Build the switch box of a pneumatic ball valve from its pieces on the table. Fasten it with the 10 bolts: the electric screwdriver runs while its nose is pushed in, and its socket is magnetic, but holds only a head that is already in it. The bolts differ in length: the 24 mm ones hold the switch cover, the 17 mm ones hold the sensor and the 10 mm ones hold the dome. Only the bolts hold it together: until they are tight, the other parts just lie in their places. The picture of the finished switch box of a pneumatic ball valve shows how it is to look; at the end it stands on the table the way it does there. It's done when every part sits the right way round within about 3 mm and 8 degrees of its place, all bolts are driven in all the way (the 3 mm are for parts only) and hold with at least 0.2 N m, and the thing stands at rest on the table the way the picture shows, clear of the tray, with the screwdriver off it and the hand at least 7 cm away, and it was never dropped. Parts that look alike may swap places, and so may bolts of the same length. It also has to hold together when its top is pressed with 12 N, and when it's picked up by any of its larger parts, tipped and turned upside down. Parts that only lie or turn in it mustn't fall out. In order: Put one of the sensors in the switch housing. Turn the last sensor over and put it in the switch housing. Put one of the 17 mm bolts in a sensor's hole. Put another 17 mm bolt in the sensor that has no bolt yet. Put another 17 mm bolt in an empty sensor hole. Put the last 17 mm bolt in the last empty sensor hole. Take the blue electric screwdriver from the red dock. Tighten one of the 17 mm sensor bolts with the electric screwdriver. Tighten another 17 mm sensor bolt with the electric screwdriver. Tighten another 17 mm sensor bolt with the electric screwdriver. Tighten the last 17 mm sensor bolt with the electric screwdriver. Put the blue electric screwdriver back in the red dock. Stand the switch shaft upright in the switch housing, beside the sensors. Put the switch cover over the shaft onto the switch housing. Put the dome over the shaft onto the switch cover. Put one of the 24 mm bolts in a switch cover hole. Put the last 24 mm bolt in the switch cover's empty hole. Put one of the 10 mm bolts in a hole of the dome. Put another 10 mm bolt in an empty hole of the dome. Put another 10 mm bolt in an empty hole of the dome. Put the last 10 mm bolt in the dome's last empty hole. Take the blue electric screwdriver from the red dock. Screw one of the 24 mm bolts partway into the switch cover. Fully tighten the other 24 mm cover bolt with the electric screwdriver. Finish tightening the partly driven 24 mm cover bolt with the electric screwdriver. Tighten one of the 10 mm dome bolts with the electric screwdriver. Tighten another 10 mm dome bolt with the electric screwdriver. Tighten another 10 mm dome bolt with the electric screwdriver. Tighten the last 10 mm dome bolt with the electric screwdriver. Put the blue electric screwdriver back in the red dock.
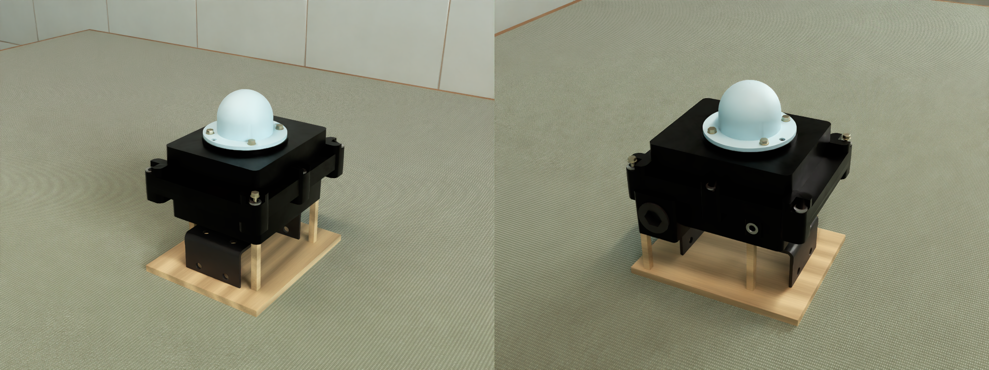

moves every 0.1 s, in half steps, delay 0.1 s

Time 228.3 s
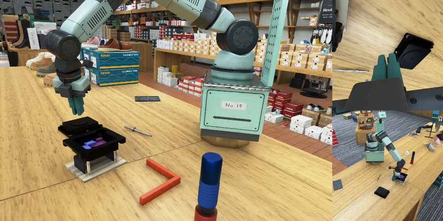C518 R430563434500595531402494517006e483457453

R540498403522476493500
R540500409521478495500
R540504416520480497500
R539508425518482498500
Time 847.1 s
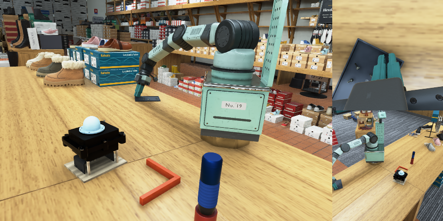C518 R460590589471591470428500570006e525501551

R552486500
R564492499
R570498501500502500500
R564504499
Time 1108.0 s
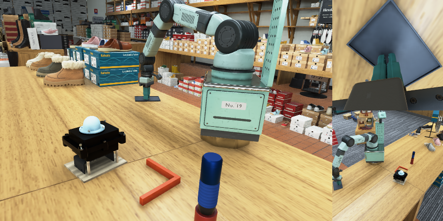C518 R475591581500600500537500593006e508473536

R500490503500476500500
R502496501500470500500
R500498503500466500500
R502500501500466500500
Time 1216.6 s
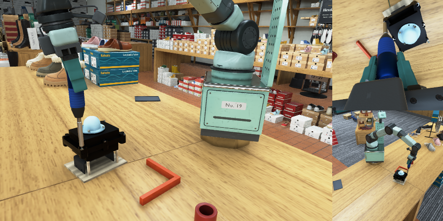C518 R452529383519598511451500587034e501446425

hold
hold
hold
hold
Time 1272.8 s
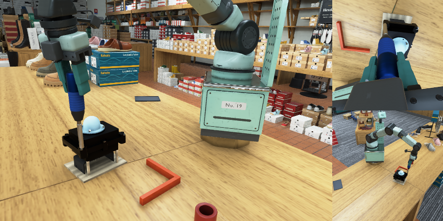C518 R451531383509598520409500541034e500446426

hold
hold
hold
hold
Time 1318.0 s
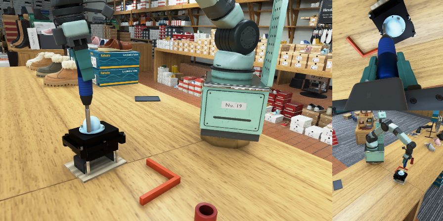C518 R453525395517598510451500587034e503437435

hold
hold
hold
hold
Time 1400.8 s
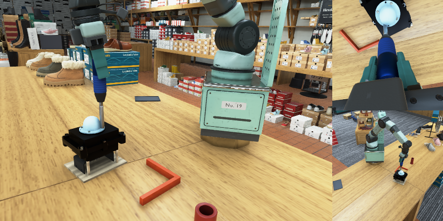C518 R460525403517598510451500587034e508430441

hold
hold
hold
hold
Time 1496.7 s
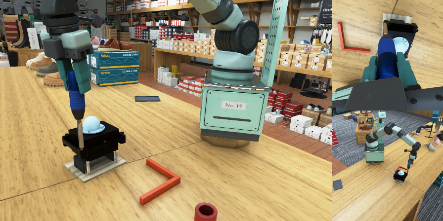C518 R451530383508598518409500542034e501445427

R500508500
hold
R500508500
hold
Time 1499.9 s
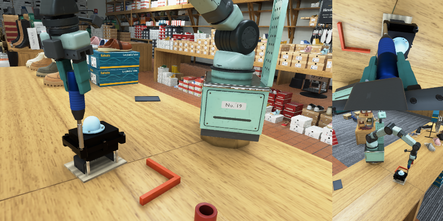C518 R451530383508598518409500542034e501445427

hold
hold
hold
hold
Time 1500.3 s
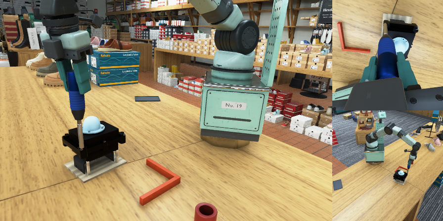C518 R451530383508598518409500542034e501445427

hold
hold
hold
hold
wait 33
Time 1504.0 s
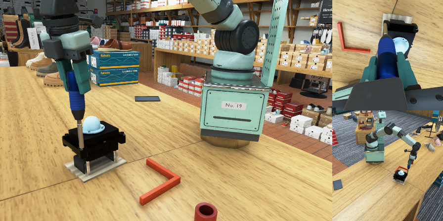C518 R451530383508598518409500542034e501445427

hold
hold
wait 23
R500502500
R500500500
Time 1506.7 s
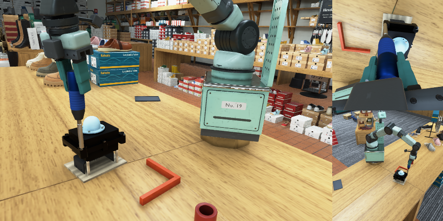C518 R451530383508598518409500542034e501445427

R500498500
R500496500
R500490500
R502486497
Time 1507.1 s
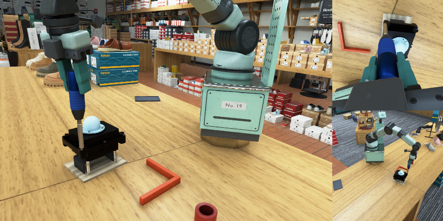C518 R451530383508598518409500542034e501445427

R510484485500498500500
R522488472500494500500
R538488456500492500500
R552490444500492500500
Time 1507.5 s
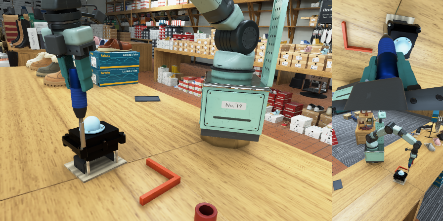C518 R454528379507598518408500539034e502444426

R562492436500492500500
R570492429500494500500
R573492429500496500500
R577494430
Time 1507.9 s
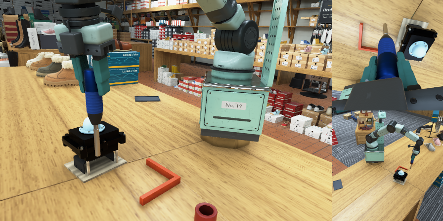C518 R466526368506598519406499535034e508443419

R582494433498502499500
R583492439498506499500
R583492441500510500500
R587494444500512500500
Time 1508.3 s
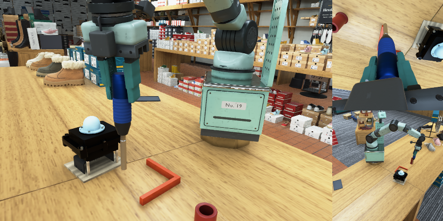C518 R485525352507598518407500537034e515443412

R591494447500514500500
R591494452500516500500
R590494456500520500500
R592494460498522499500
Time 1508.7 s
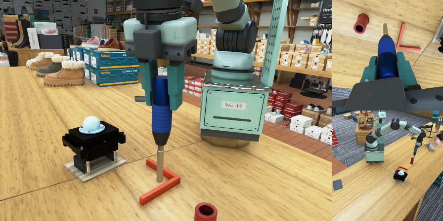C518 R504524341509598518412499547034e523443406

R582502467500520500500
R570514474500516500500
R548532485500512500500
R529542491498508499500
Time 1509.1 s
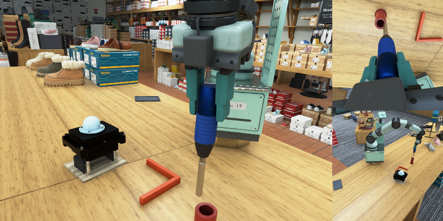C518 R521526335511598516419499558034e531443402

R511550498
R503550500
R500550500
R500546500
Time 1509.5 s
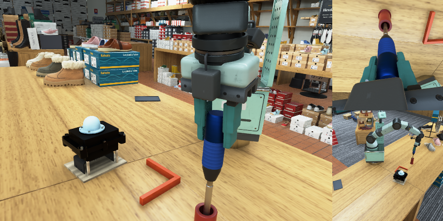C518 R523537335512598515420500560034e531446399

R500542500
R500540500
R498534499
R499532502
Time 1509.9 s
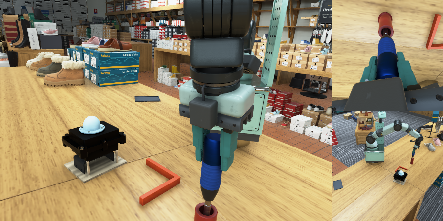C518 R523546334512598515420500560034e530450397

R500526500
R500522500
R500514497
R500512500
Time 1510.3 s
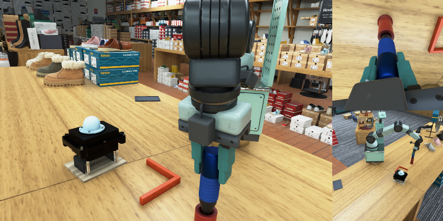C518 R523552335512598515420500560034e529453395

R500508500
R500506500
hold
R500502500503500500522
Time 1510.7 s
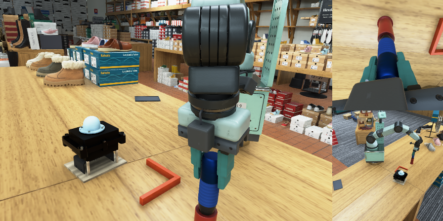C518 R523554334511598515420500560034e529454394

R500502500
R500502500500500500500
hold
hold
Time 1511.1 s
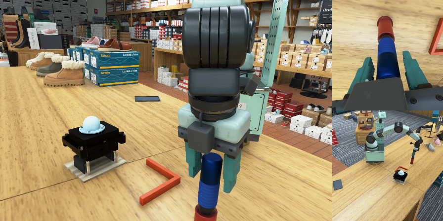C518 R523554334511598516420499560056e529455394

hold
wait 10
R502494501
R502482501
R500466500
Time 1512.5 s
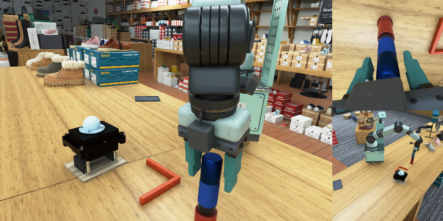C518 R523553334511598516420499560056e529455394

R498452499
R498444499
R501440498
R500450500
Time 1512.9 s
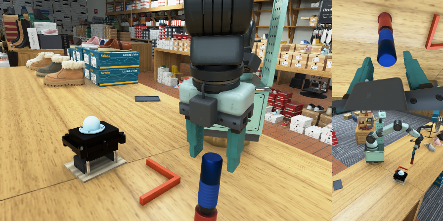C518 R523543334511598516420500560056e530450397

R500464500
R500480500
hold
hold
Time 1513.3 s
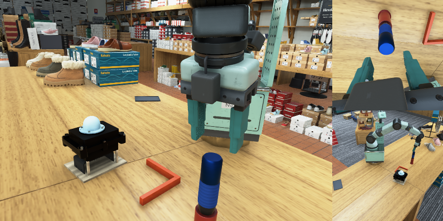C518 R523536334511598516420499560056e531446399

hold
hold
hold
hold
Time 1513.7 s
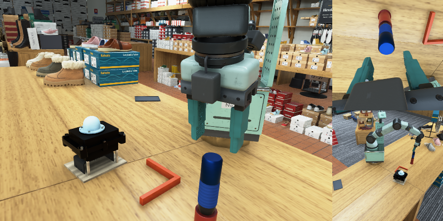C518 R523536334511598516420499560056e531446399

hold
hold
hold
hold
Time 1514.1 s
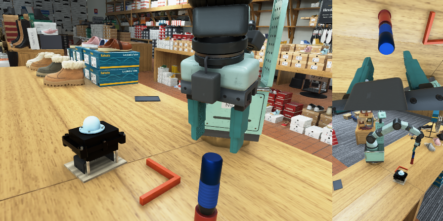C518 R523536334511598516420499560056e531446399

done
